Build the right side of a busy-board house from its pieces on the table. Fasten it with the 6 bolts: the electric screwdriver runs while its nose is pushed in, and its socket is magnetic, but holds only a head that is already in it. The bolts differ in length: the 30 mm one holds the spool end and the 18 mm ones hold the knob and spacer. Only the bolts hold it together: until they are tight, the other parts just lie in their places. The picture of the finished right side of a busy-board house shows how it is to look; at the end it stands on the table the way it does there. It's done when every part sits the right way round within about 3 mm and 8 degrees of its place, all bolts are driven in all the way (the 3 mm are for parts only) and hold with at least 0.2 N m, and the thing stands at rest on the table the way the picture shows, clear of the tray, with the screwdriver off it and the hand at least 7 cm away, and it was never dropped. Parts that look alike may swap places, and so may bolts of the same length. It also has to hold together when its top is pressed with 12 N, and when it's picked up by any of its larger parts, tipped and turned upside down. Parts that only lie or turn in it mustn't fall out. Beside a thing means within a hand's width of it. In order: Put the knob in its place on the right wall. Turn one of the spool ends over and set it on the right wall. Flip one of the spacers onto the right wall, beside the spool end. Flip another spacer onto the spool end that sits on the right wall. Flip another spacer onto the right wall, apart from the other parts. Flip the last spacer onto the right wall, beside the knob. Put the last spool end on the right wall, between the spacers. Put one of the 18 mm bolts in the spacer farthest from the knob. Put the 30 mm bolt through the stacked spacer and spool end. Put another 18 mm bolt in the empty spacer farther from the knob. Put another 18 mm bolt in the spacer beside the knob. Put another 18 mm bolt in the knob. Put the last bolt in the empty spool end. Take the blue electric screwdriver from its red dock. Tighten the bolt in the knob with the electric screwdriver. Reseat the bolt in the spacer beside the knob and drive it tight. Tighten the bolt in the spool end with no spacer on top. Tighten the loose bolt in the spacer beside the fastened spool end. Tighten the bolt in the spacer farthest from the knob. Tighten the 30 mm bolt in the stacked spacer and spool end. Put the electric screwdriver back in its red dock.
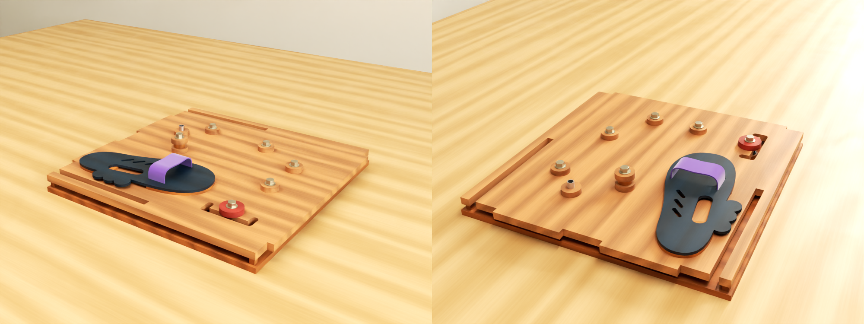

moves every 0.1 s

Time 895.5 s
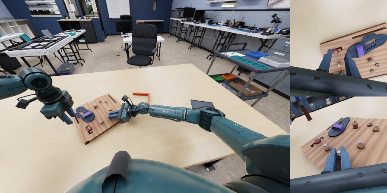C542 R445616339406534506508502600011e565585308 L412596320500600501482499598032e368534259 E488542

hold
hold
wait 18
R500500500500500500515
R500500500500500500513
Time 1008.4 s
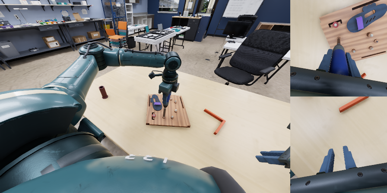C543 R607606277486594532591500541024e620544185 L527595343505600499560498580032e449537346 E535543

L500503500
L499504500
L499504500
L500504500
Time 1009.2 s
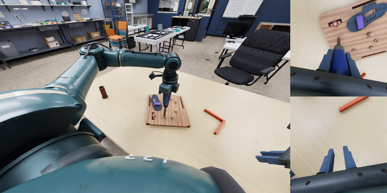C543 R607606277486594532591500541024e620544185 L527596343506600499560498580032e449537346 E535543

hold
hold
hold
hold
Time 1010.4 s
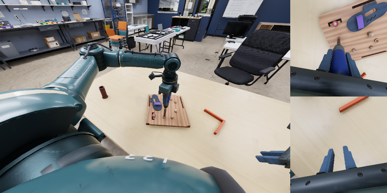C543 R607606277486594532591500541024e620544185 L527596343506600499560498580032e449537346 E535543

hold
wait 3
L498502500501500501500
L496501499502500500500
L496499499502499500500
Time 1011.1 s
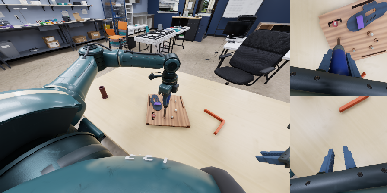C543 R607606277486594532591500541024e620544185 L527596342507600500560496580032e448537346 E535543

L497498499
L498497500
L498496500
L499496500
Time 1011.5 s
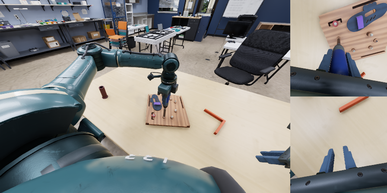C543 R607606277486594532591500541024e620544185 L526596342507600500559495580032e447537346 E535543

hold
L499498500
hold
hold
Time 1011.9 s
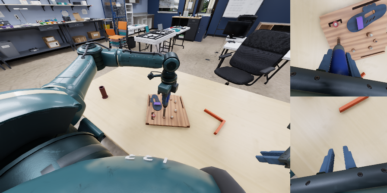C543 R607606277486594532591500541024e620544185 L526595342506600501559496580032e448537346 E535543

L501500500
L501501500
L501502500
L500503500
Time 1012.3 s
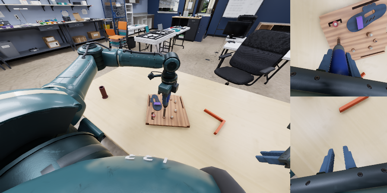C543 R607606277486594532591500541024e620544185 L526595342506600501559496580032e448537346 E535543

L500504500
L500505500
hold
L499505500
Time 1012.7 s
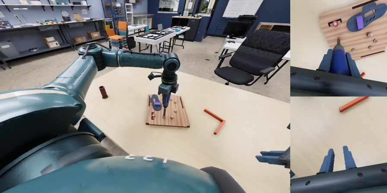C543 R607606277486594532591500541024e620544185 L527595342507600501559495580032e448537346 E535543

L499505500
hold
hold
hold
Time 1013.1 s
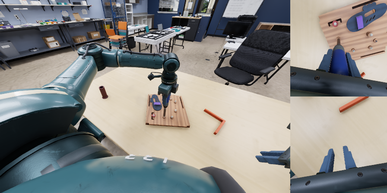C543 R607606277486594532591500541024e620544185 L527596342507600501559495580032e448537346 E535543

hold
hold
hold
hold
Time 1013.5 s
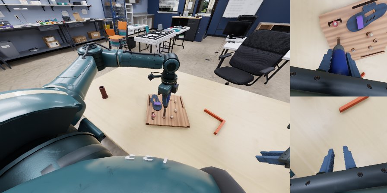C543 R607606277486594532591500541024e620544185 L527596342507600501559495581032e448537346 E535543

hold
hold
hold
hold
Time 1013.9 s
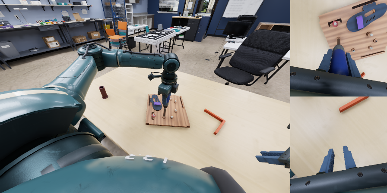C543 R607606277486594532591500541024e620544185 L527596342507600501559495581032e448537346 E535543

hold
hold
hold
hold
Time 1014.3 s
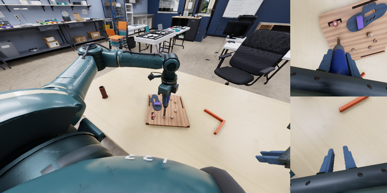C543 R607606277486594532591500541024e620544185 L527596342507600501559495581032e448537346 E535543

hold
hold
hold
hold
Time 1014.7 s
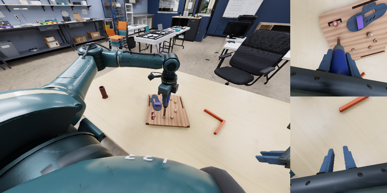C543 R607606277486594532591500541024e620544185 L527596342507600501559495580032e448537346 E535543

hold
hold
hold
hold
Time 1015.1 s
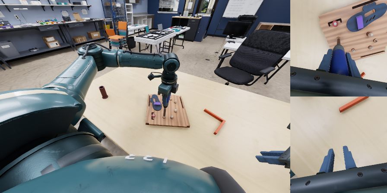C543 R607606277486594532591500541024e620544185 L527596342507600501559495581032e448537346 E535543

hold
L499502500
L499500500
L499499500
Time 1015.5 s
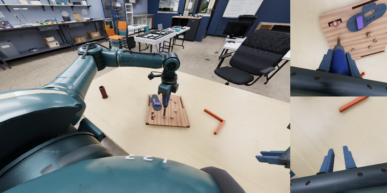C543 R607606277486594532591500541024e620544185 L527595342507600501559495580032e448537346 E535543

L499498500
L500496500
L500494500
L502495500500500502500
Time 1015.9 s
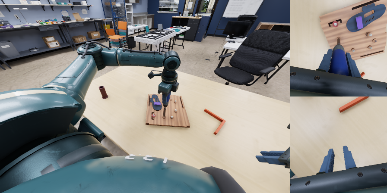C543 R607606277486594532591500541024e620544185 L526594342506600501559496580032e448537346 E535543

L505497501500500504500
L509497502500500507500
L510497502499500510500
L510497502499500510500
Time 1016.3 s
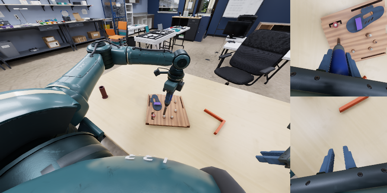C543 R607606277486594532591500540024e620544185 L530593343494600500559504580032e457535346 E535543

L509497502500501509500
L507498502501500506500
L506499501500500504500
L504499500
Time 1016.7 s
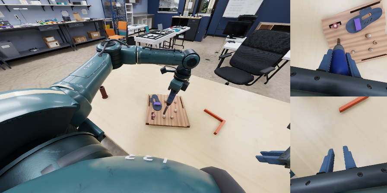C543 R607606277486594532591500541024e620544185 L533592344485599500559509580032e466534345 E535543

L503499500500500501500
hold
hold
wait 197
L500497500
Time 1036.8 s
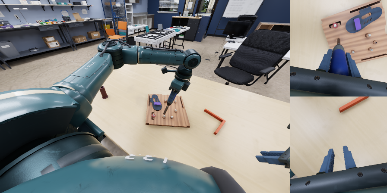C543 R607606277486594532591500541024e620544185 L534592344485599500559509580032e467534345 E535543

L500492500
L501484499
L501474499e501485498
L501468500
